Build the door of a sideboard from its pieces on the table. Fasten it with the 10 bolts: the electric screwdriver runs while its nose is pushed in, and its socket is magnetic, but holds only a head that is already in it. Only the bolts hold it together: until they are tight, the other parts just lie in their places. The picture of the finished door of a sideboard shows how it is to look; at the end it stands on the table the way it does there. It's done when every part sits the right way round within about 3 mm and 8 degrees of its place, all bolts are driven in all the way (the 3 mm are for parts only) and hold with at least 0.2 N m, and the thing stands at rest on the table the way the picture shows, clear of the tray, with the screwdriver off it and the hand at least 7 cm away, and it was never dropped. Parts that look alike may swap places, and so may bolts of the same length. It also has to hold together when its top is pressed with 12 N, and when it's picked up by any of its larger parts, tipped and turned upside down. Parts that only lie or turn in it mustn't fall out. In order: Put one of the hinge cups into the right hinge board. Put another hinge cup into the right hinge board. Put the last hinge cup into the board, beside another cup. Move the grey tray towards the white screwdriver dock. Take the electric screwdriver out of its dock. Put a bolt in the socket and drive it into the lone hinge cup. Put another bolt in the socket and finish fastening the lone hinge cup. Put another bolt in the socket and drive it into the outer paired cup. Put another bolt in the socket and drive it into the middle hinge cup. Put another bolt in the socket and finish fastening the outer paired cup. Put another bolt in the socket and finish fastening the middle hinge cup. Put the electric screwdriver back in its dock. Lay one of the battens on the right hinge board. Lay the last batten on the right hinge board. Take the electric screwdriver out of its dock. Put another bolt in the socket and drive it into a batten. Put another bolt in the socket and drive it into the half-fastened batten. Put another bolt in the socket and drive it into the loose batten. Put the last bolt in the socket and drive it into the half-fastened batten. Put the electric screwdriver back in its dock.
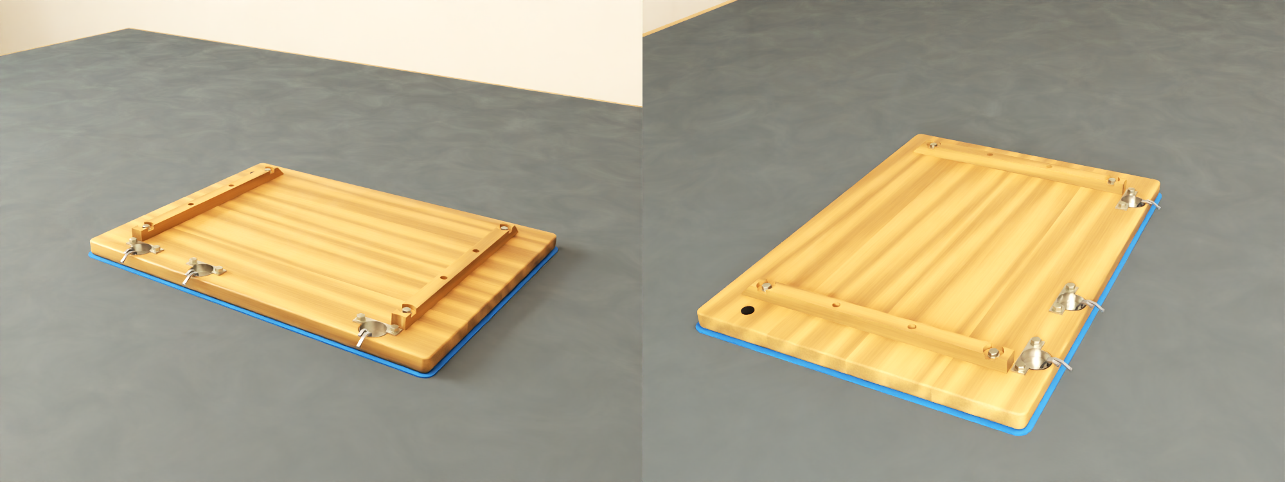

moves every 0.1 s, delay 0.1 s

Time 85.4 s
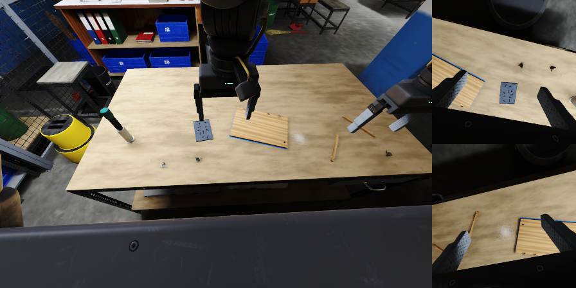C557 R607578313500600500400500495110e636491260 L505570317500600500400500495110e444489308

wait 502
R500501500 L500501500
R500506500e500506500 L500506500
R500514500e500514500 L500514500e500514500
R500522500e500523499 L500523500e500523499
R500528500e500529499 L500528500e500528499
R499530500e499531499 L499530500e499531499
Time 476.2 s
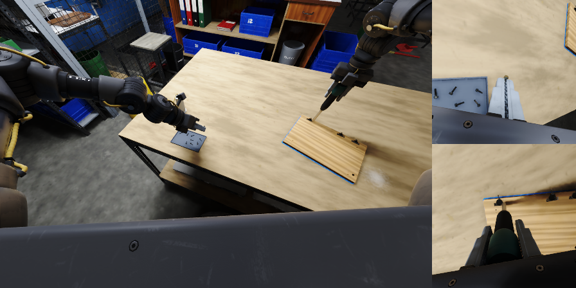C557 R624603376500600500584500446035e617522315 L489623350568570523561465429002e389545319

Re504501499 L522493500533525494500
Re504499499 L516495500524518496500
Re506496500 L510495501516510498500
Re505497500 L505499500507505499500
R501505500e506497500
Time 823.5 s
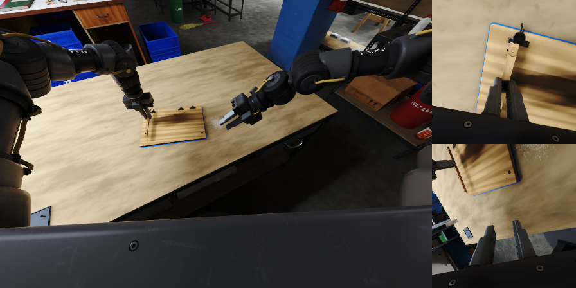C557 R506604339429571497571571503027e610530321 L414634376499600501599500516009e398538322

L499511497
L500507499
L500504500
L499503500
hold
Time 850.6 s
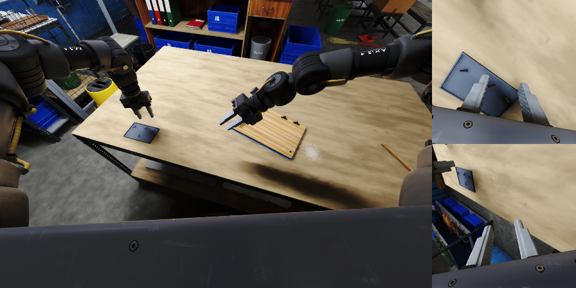C557 R507605339429571497571571502040e611530321 L414630375500600499599500515046e396537321

R536502502490511496500
R546502503488514494500
R552503504486516493500e528493477
R555503504485517493500
R556503504485518493500
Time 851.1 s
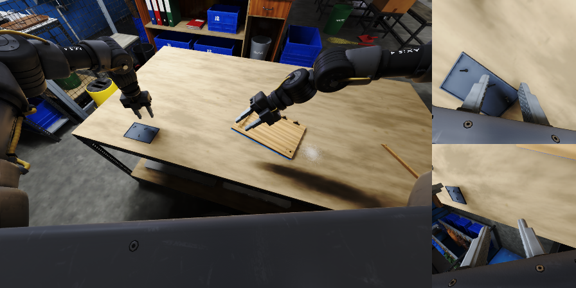C557 R526606341435576497574563476043e622528313 L414630375500600499599500515046e396537321

R557503504486518493500
R557504503486519493500
R556504503487519493500
R556503504487519493500
R557504504487519493500
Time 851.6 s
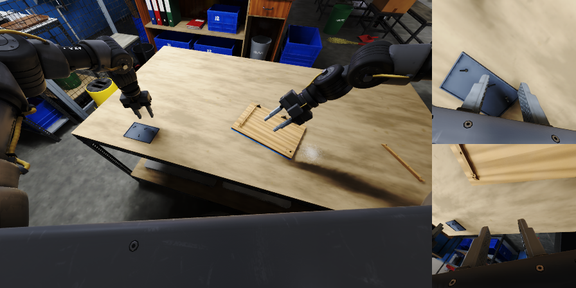C557 R554607342443582498566545440043e635528300 L414630375500600499599500515046e396537321

R557504504488520492500e516509482
R557504504488520492500
R557503505489520493500
R556504505489520493500
R556504504490521493500
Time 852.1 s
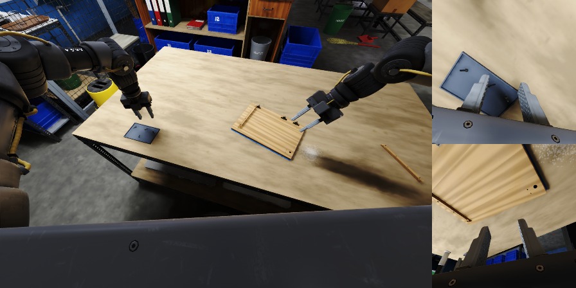C557 R585610345452588498541521411043e644532289 L414631375500600499599500515046e396537321

R556505502490521492500
R556505498490521492500
R555506494491521493500
R555507489492521493500
R554508485492522493500
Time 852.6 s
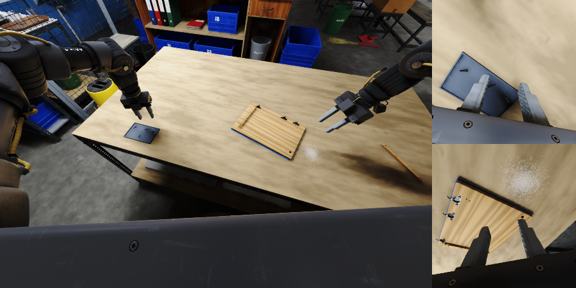C557 R610612344461592499511503401043e647534285 L414631375500600499599500515046e396537321

R553509482492522492500
R553510480493522492500
R552510480493522493500
R552510480494522493500
R552510480494522493500
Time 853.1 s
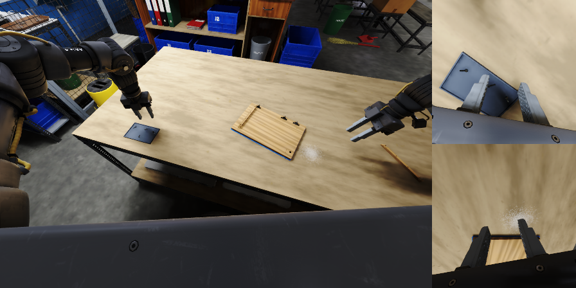C557 R639617334472596499469490405043e652538275 L414631375500600499599500515046e396537321

R552509479495522493500
R552509480495522493500
R553510479495523492500
R553510480496523492500
R553509480497523493500
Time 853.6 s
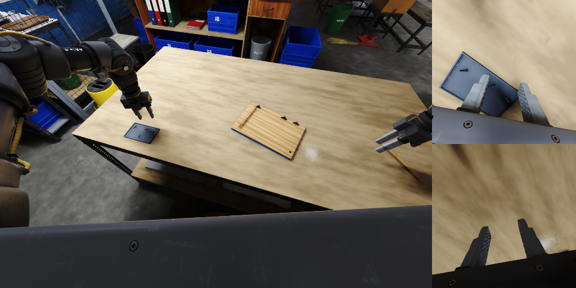C557 R665622324483599499434488426043e654542270 L414631375500600499599500515046e396537321

R552508480497523493500
R552509481498523493500
R553510482498523492500
R551511482499521493500
R545511484499519493500
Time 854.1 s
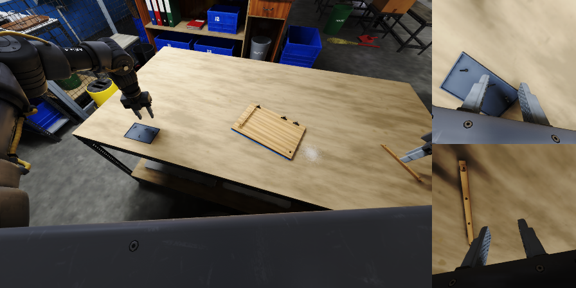C557 R688626315492600500411493454043e654544271 L414631375500600499599500515046e396537321

R535511488499515495500
R525511492500511496500
R514509496e498508506
R506507498500502498500
hold
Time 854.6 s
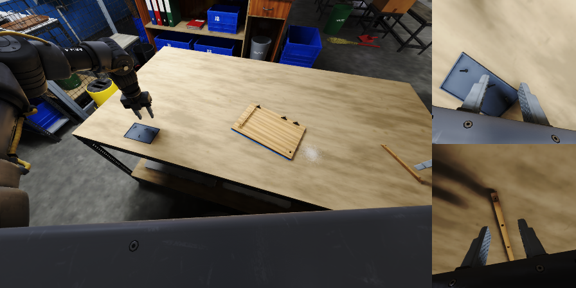C557 R704632308499600500403499476043e651549279 L414631375500600499599500515046e396537321

hold
hold
hold
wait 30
R500501500500500500480
R500503502
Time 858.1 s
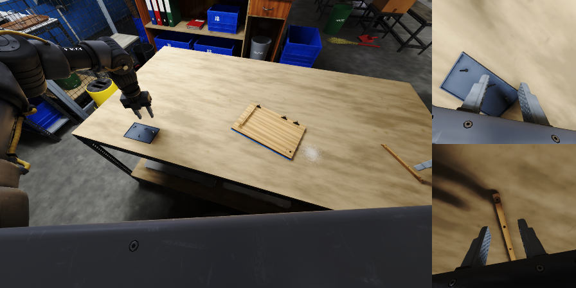C557 R704632309500600500403500477043e651549279 L414630375500600499599500515046e396537321

R500507504
R500513507
R500517509
R499518507500499500500
R500515505e494517510
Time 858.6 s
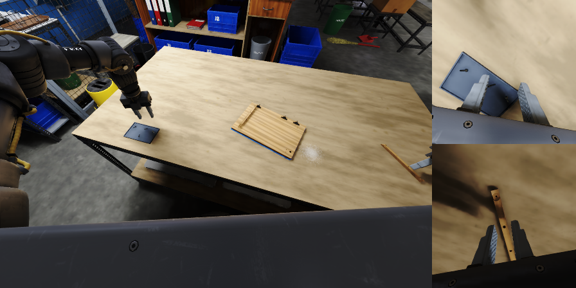C557 R704637311500600500403500477023e649553283 L414630375500600499599500515046e396537321

R500512502
R500508500
R500504500
hold
R500500500
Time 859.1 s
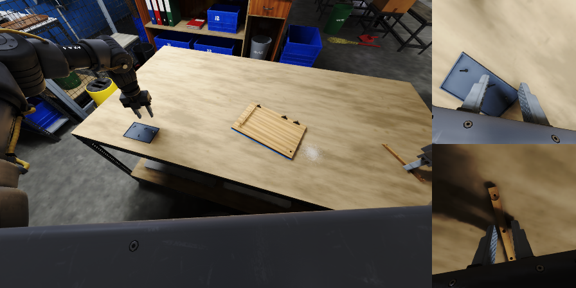C557 R704642312500600500403500476023e647557285 L414629375500600499599500515046e396536321

R500499500500500500476
R500500500
hold
hold
hold
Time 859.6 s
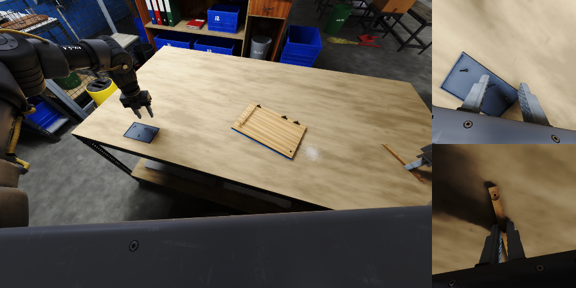C557 R704642312500600500403500476009e647558285 L414630375500600499599500515046e396536321

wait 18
R500498499
R500495499
R498489500500499500500
R495484502500498500500
R488481506500493500500
R479481509500488501500
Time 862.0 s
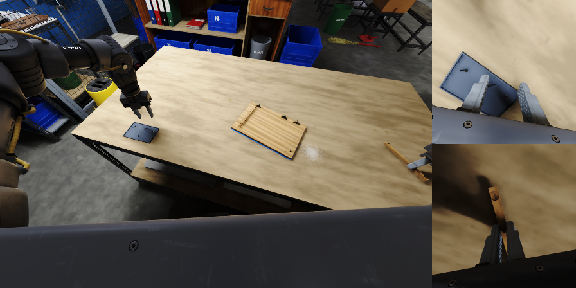C557 R703637313500600500404500474009e649552283 L414630375500600499599500515046e396536321

R468483513500481501500
R460486516500476500500
R454488520500472500500
R451490522500471500500
R449491523500470501500
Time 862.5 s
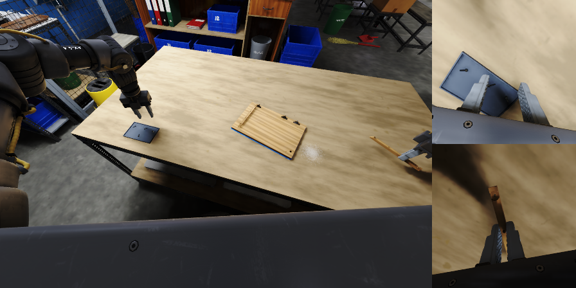C557 R685630321501600500420500440009e654545271 L414629375500600499599500515046e396536321

R450491522500470501500
R451490522500470501500
R451491521500471501500e495490513
R451491521500471501500
R450493522500470501500
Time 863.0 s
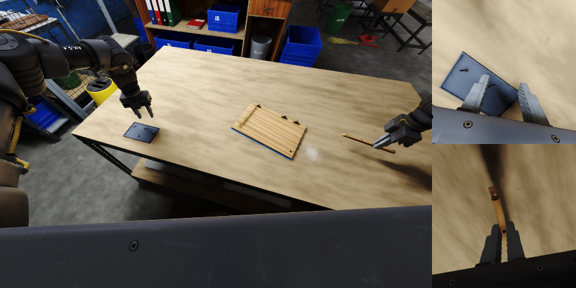C557 R661627332500600500460500408009e652543275 L414631375500600499599500515046e396537321

R450495521500470500500
R451497522500471500500
R450499522500470501500e485491528
R449501522499470501500
R449500522500471500500
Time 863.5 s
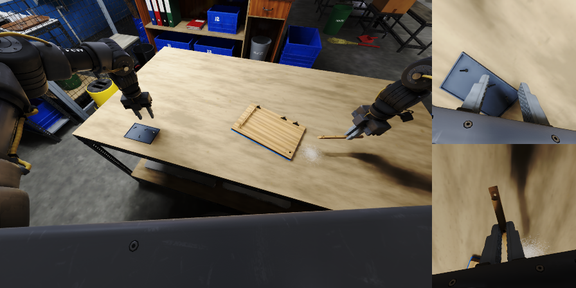C557 R638625342500600500506500400009e648540285 L414631375500600499599500515046e396537321

R449501522500471500500
R450502522500470501500
R451502521500470501500
R453503521500471501500e473494531
R455504521500473500500
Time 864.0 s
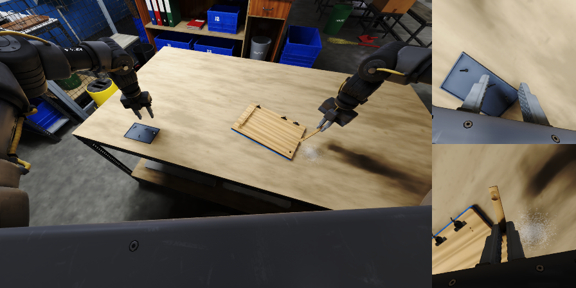C557 R613626353500600500555500416009e637538301 L414631375500600499599500515046e396537321

R463505517500478500500
R471506513501483500500
R482506508501489501500
R491505503
R497503500500499500500
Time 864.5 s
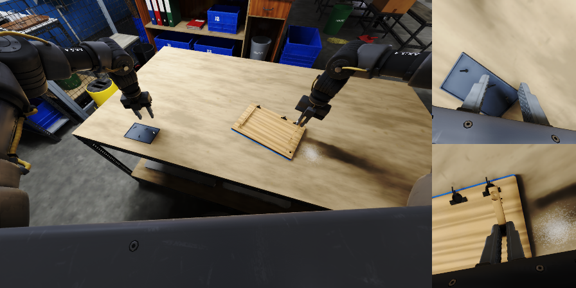C557 R596628361500600500581500441009e625537312 L414631375500600499599500515046e396537321

R499501500
hold
hold
hold
hold
hold
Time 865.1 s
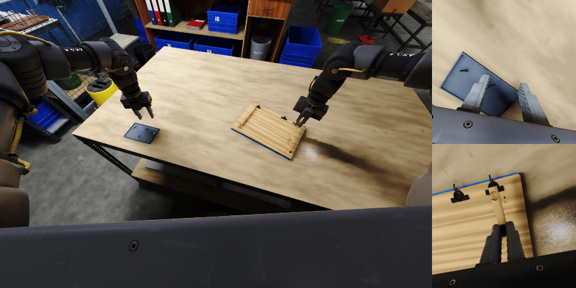C557 R595629361500600500581500442009e625537313 L414631375500600499599500515046e396537321

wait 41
R500503498
R500507495
R500512491500499500500
R500516489
R500517490
R500515494
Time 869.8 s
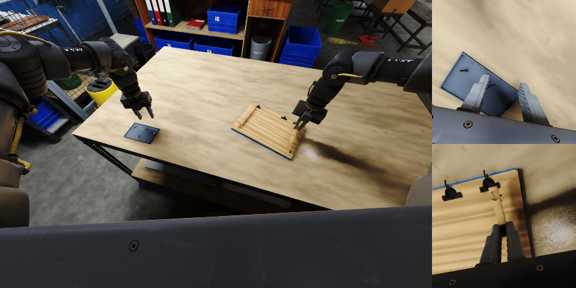C557 R595634358500600500582500443009e626540312 L414631375500600499599500515046e396537321

R499511497
R499508498
R500505499
R500503500
R500502500
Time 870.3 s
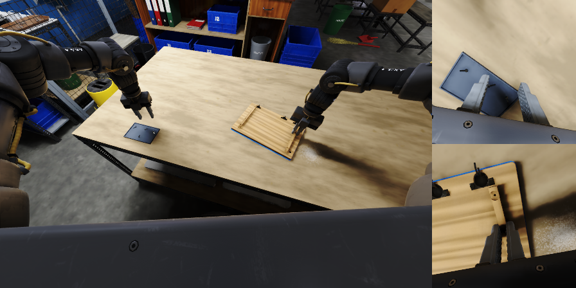C557 R595639356500600500582500443009e627543312 L414631375500600499599500515046e396537321

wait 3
R500500499
R501501500
hold
R500501500
hold
R499501500
